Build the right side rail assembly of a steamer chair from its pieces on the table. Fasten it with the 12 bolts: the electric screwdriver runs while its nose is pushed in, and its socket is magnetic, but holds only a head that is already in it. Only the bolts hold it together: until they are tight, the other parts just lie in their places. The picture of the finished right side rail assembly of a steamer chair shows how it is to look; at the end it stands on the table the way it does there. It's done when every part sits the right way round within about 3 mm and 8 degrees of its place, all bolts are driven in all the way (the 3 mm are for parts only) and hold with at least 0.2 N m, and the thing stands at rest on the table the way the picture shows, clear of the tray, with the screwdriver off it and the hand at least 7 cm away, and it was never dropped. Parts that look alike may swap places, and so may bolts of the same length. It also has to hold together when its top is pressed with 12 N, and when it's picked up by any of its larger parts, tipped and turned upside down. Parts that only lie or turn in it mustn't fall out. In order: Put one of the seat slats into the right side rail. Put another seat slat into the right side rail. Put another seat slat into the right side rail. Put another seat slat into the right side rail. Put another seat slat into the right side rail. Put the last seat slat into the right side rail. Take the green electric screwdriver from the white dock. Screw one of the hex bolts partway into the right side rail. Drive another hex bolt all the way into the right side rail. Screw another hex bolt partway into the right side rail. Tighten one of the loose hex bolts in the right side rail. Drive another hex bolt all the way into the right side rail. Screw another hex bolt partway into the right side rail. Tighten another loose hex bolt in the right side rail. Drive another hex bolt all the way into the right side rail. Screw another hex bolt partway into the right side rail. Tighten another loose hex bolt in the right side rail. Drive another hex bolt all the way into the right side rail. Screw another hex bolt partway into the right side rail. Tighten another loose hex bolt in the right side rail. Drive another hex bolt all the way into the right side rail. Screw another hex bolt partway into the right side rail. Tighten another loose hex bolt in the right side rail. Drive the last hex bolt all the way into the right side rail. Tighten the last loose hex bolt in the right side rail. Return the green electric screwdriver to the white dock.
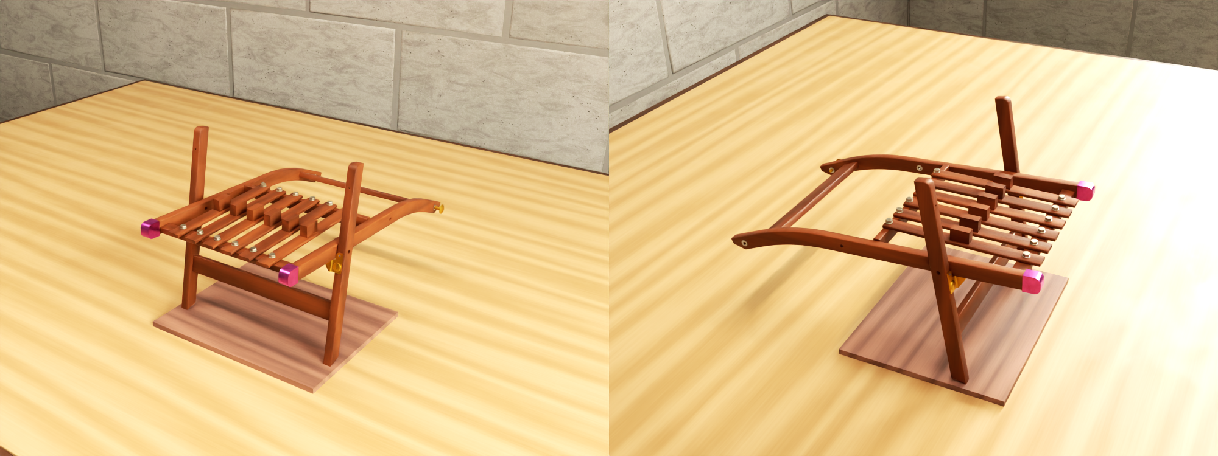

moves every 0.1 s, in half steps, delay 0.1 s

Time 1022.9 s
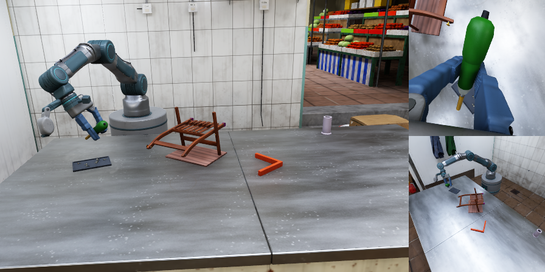C518 R401591543552585500448532421025e383520636

R588428543499474480500
R588434543499474478500
R591440544497476478500
R591440546497476478500
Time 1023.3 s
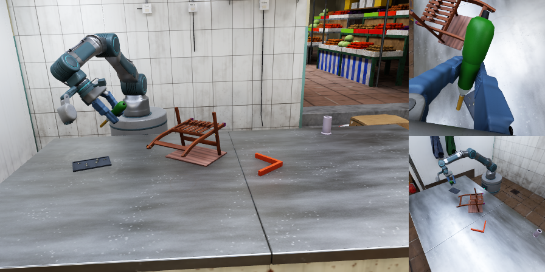C518 R417579550562578508465536414025e387515639

R593442548497476478500
R593444546497476478500
R593448548497476478500
R594448550497476478500
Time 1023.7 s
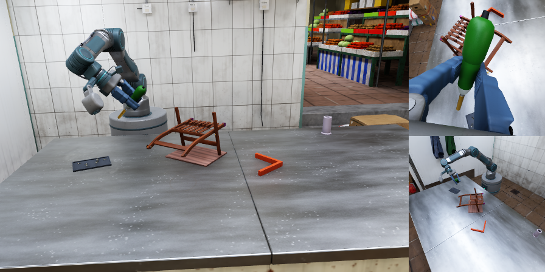C518 R438567560571568518488537408025e394509643

R594450552496476476500
R596450551496478474500
R596452551496478474500
R594456552496476474500
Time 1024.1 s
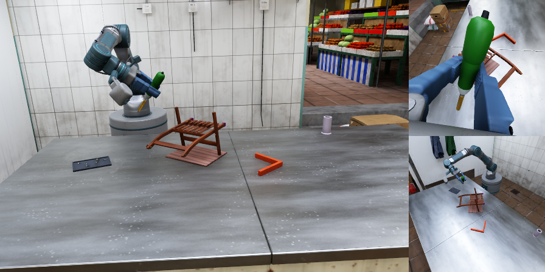C518 R455559569577558527506535407025e399506645

R594458552496476472500
R594458552495476470500
R594460552495478468500
R592466552494476466500
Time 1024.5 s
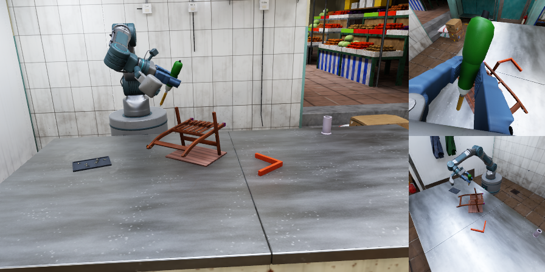C518 R474551579581544538528528408025e407505647

R590472553496478466500
R586476550496478464500
R577482548496480464500
R570492543494480464500
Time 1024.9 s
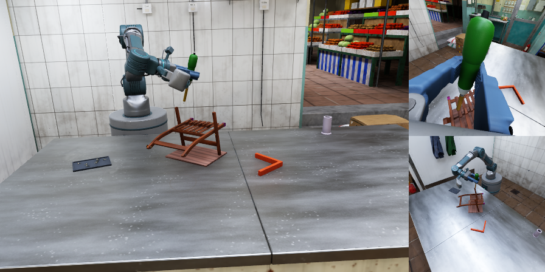C518 R495546590582524551550513414025e417508647

R563504541496482466500
R555520534497484470500
R543542525500492482500
R530558515
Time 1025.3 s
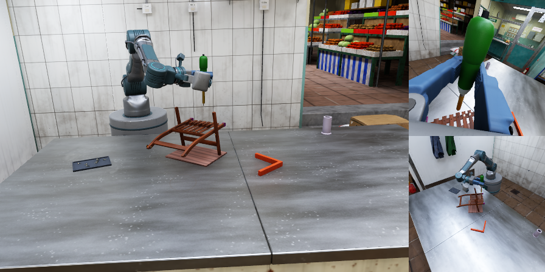C518 R507550597580510560560500420025e424514644

R514560509500500500500
R503554505
R499542502
R497528503
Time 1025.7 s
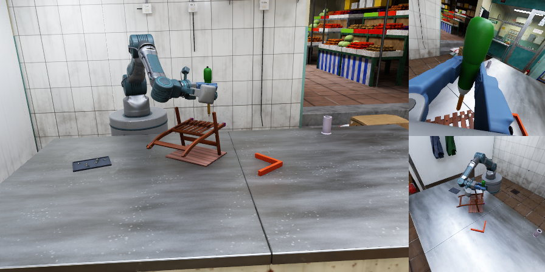C518 R509562598580509560560500420025e426519641

R497510503
hold
hold
hold
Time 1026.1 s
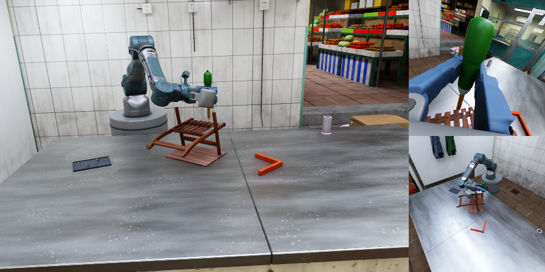C518 R509564598580509560560500420025e427519641

hold
hold
hold
hold
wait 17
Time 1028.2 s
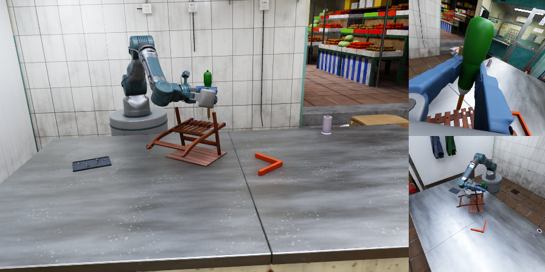C518 R509564598580510560560500420025e427519641

hold
hold
hold
hold
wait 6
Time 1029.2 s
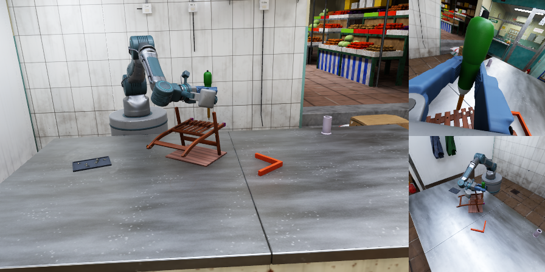C518 R509564598580509560560500420025e427519641

hold
hold
hold
hold
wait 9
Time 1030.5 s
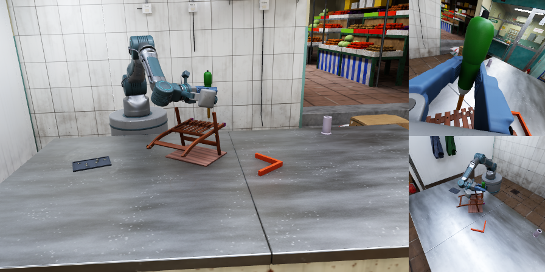C518 R509564598580509560560500420025e427519641

hold
hold
hold
hold
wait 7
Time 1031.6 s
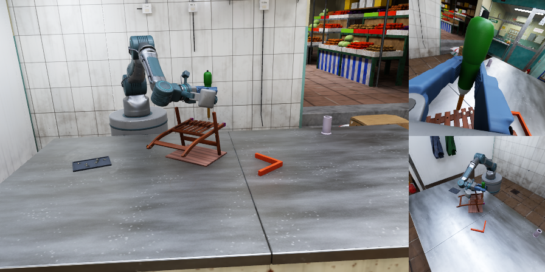C518 R509564598580510560560500420025e427519641

hold
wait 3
R496500499
R493504497
R491506496
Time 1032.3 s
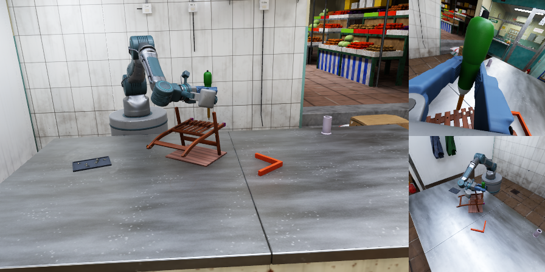C518 R509564597580510560560500420025e426520640

R491504498
R494502501
R497498503
hold
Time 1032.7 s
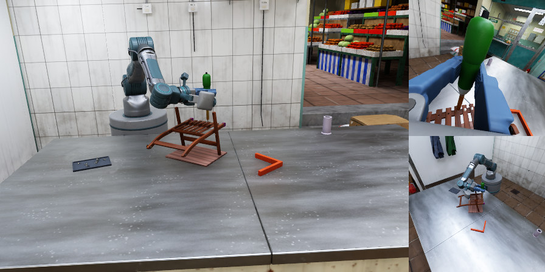C518 R508566597580509560560500420025e426520640

hold
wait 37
R496500501
R496504501
hold
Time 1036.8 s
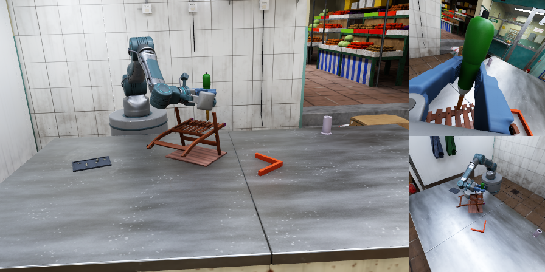C518 R507566597580509560560500420025e426521639

hold
R497496503
hold
R497498503
R497500503
hold
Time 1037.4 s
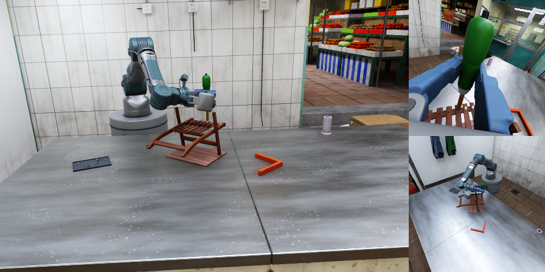C518 R507567597580509560560500420025e426521639

R498500500
R499500502
R499500502
R499496502
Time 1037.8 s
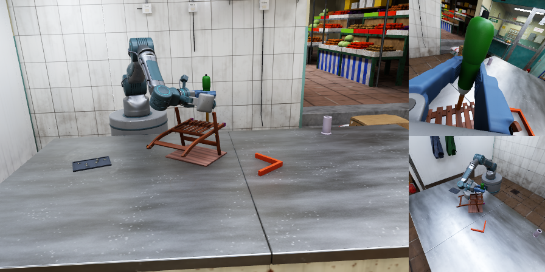C518 R507568597580510560560500420025e426521639

hold
hold
R497496503
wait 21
R499496502
R500496500
hold
hold
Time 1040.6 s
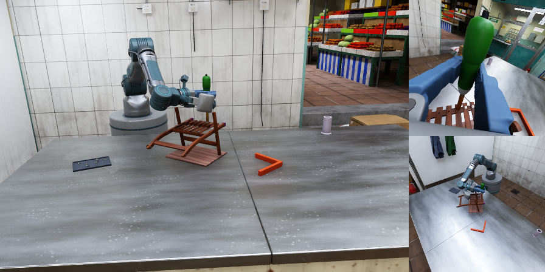C518 R508568596580510560560500420025e426522639

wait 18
R497498503
hold
R497498505
R497498505
R495498503
R495498503
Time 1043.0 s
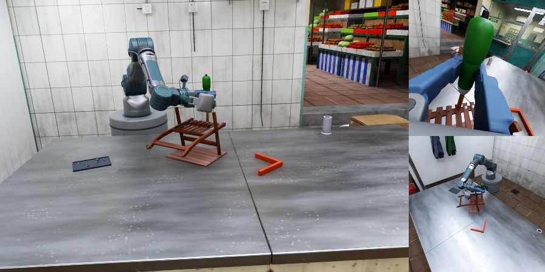C518 R507568597580510560560500420025e426521639

R495498503
hold
hold
R494496501
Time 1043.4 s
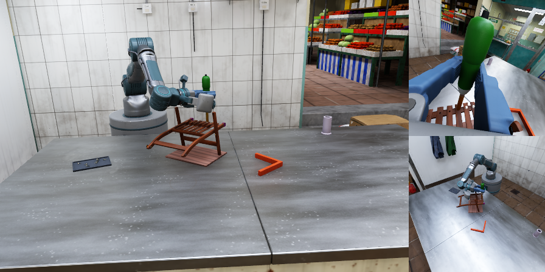C518 R507568597580509560560500420025e426521639

R496496501
R498496500
hold
R500496502
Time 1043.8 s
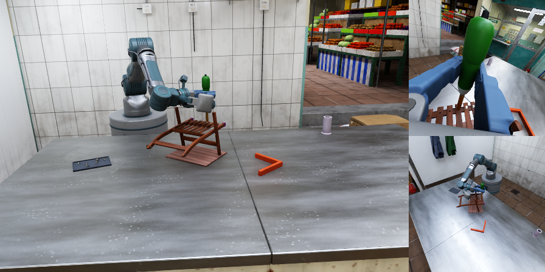C518 R507568597580509560560500420025e426521639

R501496504
hold
R497496505
hold
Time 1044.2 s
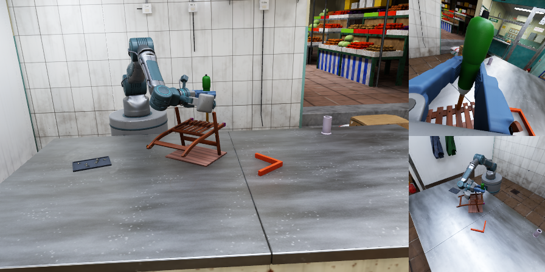C518 R507568597580510560560500420025e426521639

hold
R496496501
hold
hold
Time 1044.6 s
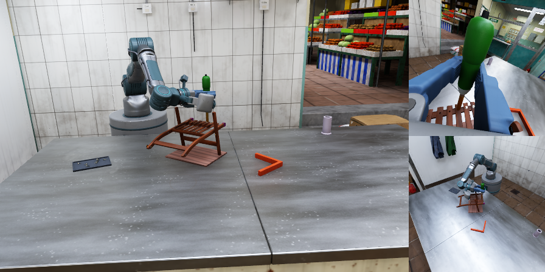C518 R507568597580509560560500420025e426521639

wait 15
R499498502
R499500502
R499502502
R499506502
R499508502
R498508500
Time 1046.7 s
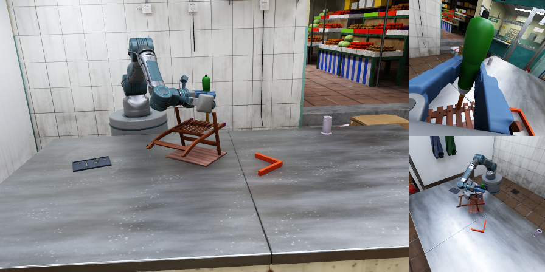C518 R507568597580510560560500420025e426521639

hold
hold
hold
hold
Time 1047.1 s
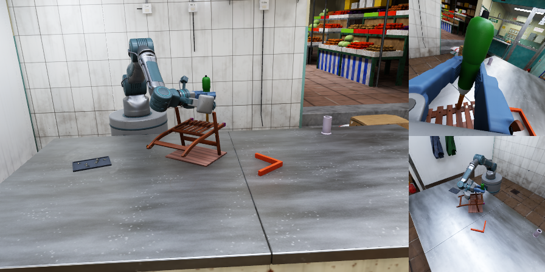C518 R507569597580509560560500420025e426522639

hold
hold
hold
R497502503
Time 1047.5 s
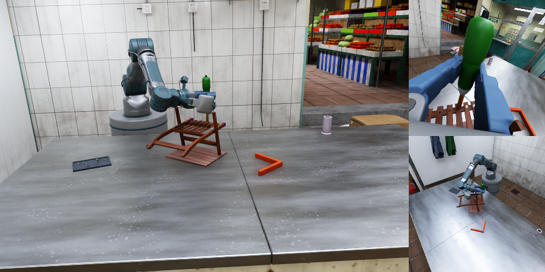C518 R507569597580509560560500420025e426522639

hold
hold
hold
hold
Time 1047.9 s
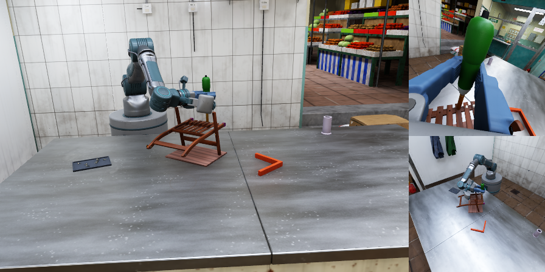C518 R507569597580509560560500420025e426522639

hold
hold
hold
hold
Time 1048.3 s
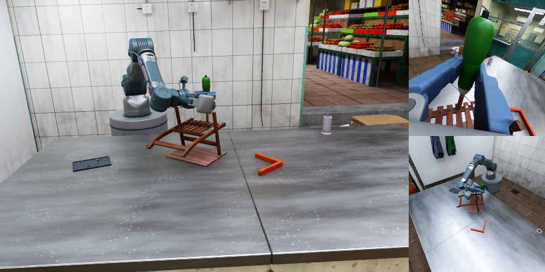C518 R507569597580509560560500420025e426522639

hold
hold
hold
hold
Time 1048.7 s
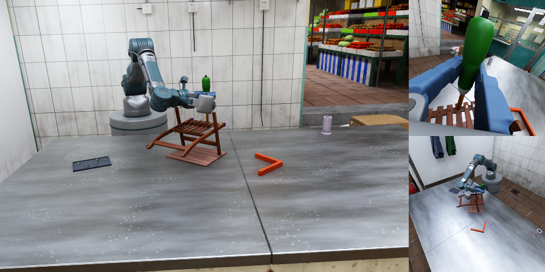C518 R507569597580509560560500420025e426522639

hold
hold
hold
hold
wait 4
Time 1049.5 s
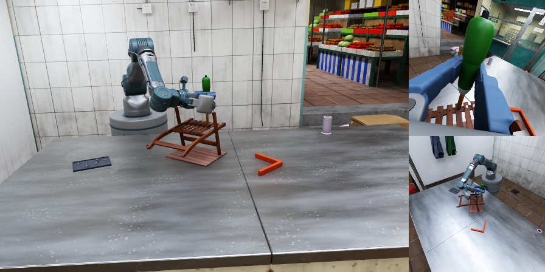C518 R507569597580509560560500420025e426522639

hold
R499498502
R499494502
R503496505495500505500
R509500510490500511500
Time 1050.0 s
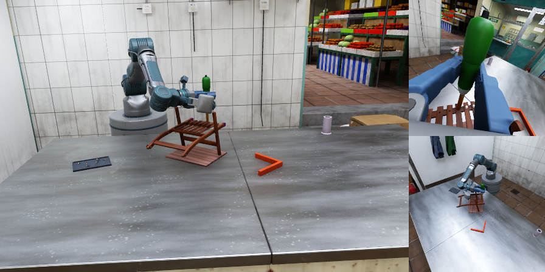C518 R507568597580510560560500420025e426521639

R514502515486500518500
R519504518482500521500
R521508520481500523500
R521508520481500523500
